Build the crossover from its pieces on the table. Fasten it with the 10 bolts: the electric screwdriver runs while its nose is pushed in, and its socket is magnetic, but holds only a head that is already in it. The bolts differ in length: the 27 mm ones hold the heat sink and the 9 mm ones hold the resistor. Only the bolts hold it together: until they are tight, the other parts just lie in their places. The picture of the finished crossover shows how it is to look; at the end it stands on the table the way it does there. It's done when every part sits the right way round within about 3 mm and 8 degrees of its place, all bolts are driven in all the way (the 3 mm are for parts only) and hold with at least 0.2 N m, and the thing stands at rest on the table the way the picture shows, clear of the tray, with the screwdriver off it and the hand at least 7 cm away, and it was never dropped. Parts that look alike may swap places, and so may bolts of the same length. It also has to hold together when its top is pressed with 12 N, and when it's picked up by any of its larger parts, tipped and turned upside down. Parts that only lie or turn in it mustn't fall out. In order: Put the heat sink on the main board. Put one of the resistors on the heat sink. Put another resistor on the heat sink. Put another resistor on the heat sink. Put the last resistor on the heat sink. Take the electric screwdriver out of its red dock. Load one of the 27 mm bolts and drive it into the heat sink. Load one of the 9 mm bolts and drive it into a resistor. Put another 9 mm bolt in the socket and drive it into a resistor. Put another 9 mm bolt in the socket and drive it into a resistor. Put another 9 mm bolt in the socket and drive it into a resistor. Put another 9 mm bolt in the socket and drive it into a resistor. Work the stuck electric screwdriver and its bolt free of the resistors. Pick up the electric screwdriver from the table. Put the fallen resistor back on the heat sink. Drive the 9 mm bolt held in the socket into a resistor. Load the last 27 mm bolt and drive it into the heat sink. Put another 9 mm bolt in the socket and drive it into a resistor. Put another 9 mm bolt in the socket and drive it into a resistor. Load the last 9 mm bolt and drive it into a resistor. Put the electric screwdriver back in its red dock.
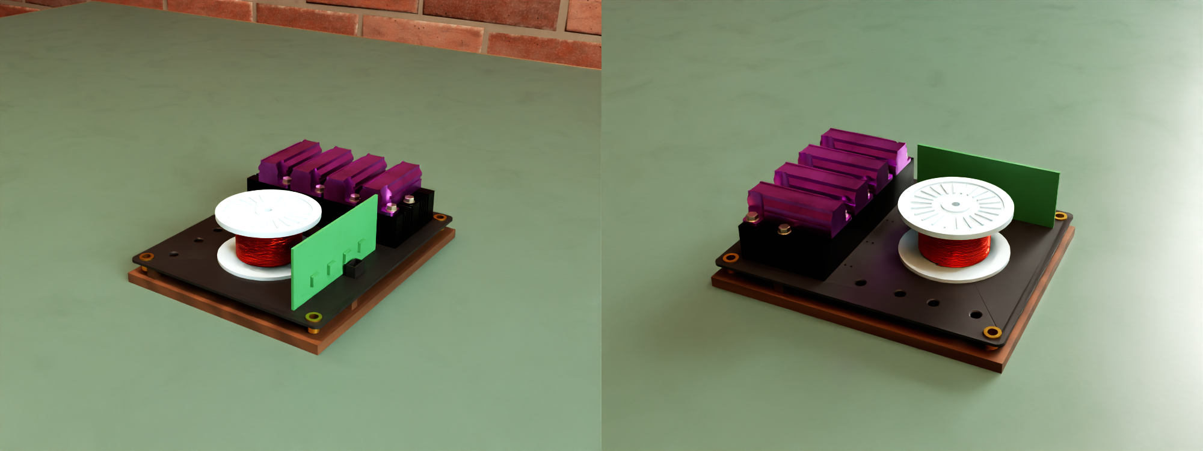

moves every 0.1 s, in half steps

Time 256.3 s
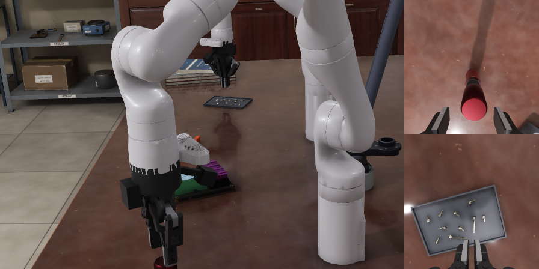C522 R507677815501600500424501565006e523541763 L475640480500600501541501409055e533524519

R487518496 L502542498
R500500502502502502500 L502540500
L502532500
R500500500 L500524500
R500500500 L500516500
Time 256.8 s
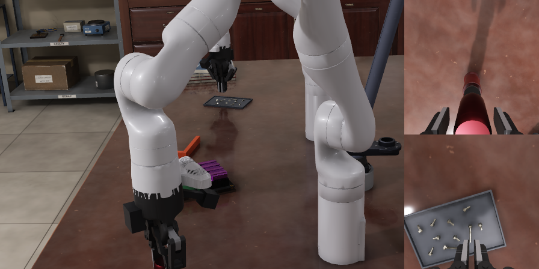C522 R506679815500600500425500566006e522542764 L475648480501600501541500409055e531527515

L500508500
hold
hold
L500500500500498500460
L500500500500498500460
L500500500500500500460
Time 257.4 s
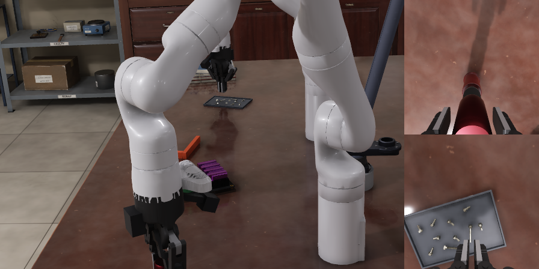C522 R506679815500600500425500566006e522542763 L475650480501600500542500409043e530527515

L500500500500500500460
L500500500500500500490
L500500500500500500490
L500500500500500500490
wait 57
R500506500 L500498500
R500518500 L500490500
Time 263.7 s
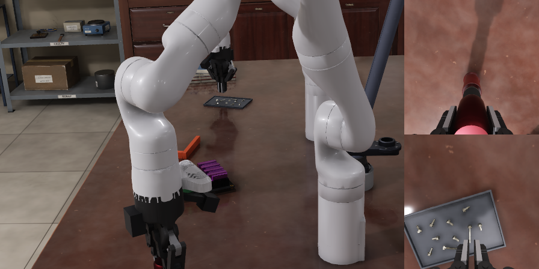C522 R506680815500600501425500566006e522542764 L475650479501600500542500409038e530527515

R502530500498498500500 L500476500
R502534500 L502456500
R500528502 L500442500
R498522500 L498428498
R502514502 L498422500
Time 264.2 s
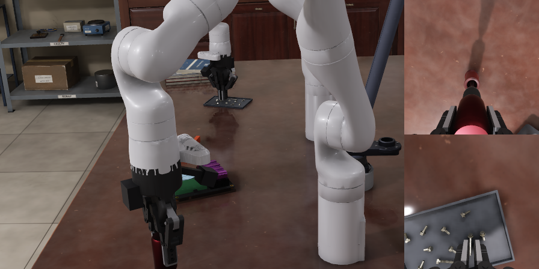C522 R506687815500600500424500565006e520546768 L475637480501600500541500409038e534524519

L498422500
L499430508
L502442524
L503458544500498500500
L502476566500496500500
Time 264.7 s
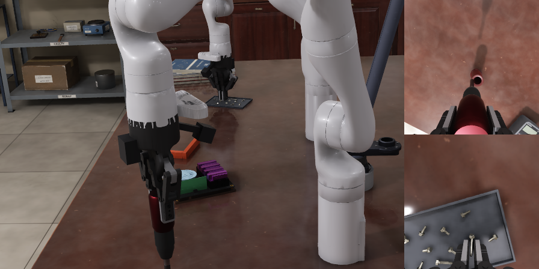C522 R506687815500600500424500565006e520546768 L476622486500600500542500409038e538521526

L503488585500496500500
L503498599500496500500
L505502602500496500500
L504502605500494500500
L504500605500494500500
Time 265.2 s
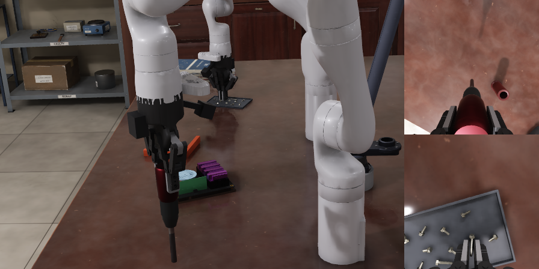C522 R506687815500600500424500565006e520546768 L476622512500600500547500412038e545517539

L506502604500496500500
L508506604500496500500
L504506605502494500500
L500506605502494500500
L502506605500496500500
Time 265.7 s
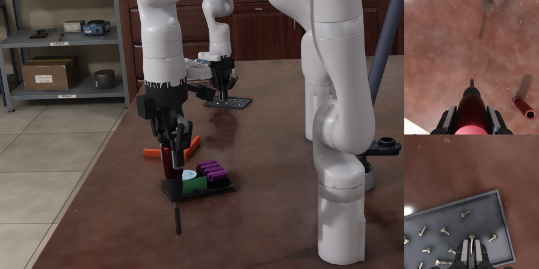C522 R506687815500600500424500565006e520546768 L477624539500600500551500414038e550515547

L504506607500496500500
L508506606502494500500
L508506606502494500500
L506504606500496500500
L504504607500496500500e479502495
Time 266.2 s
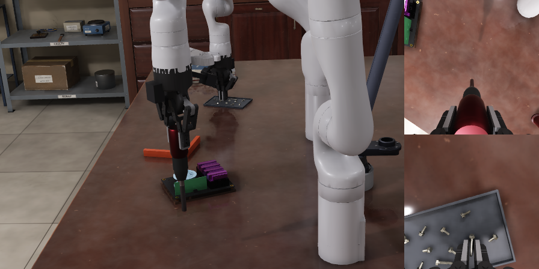C522 R506687815500600500424500565006e520546768 L479626567501600500555500416038e550515550

L502502605502494500500
L504504605502494500500
L506504604500496500500
L508506604500496500500
L506506604502494502500
